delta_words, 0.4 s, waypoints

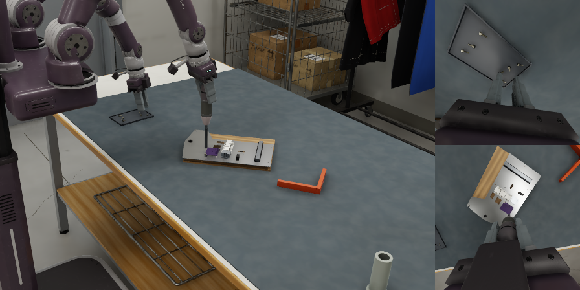R -15 616 1560, 22 97 13, 54 -1 -84, 36. L -275 808 1927, 16 99 -7, 36 1 93, 24. Base. Camera 845, 1 45 89, 100 -2 0

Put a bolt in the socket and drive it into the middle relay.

R up 20 close 10 L right 0 B500500500
